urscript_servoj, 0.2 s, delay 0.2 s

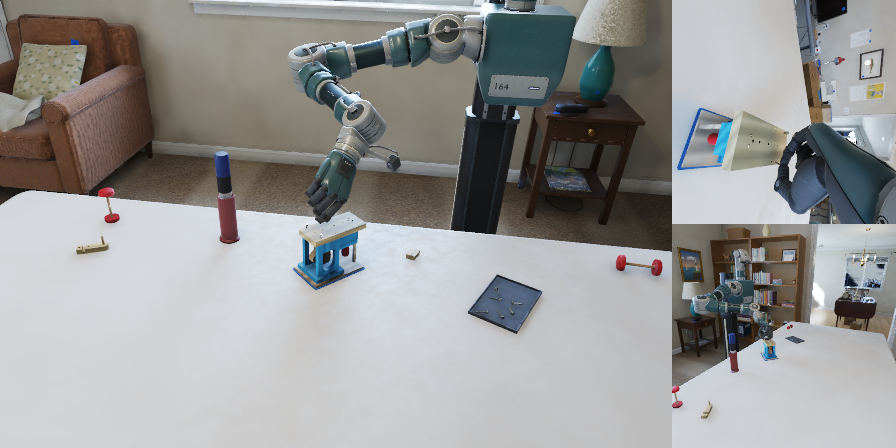R joints 31 76 -44 116 26 -66 24, 517 -413 117, 11 -59 -80, 98 19 0, 0, tips 18 40 106, 20 53 108, 7 45 63, -10 43 56, -22 42 51. Torso joints 650. Base. Camera 1442 -235 662, -85 -12 -51, -15 99 1
servoj([0.5449, 1.3329, -0.7630, 2.0225, 0.4479, -1.1492, 0.4250])
rq_move(255)
set_thumb([0.018, 0.040, 0.106])
set_index([0.020, 0.053, 0.108])
set_middle([0.007, 0.045, 0.063])
set_ring([-0.010, 0.043, 0.056])
set_little([-0.022, 0.042, 0.051])
set_torso([0.650])
set_base([0.000, 0.000, 0.0000])

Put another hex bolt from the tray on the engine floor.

servoj([0.5399, 1.3294, -0.7657, 2.0203, 0.4400, -1.1461, 0.4299])
set_thumb([0.019, 0.045, 0.104])
set_index([0.020, 0.048, 0.105])
set_ring([-0.010, 0.043, 0.055])
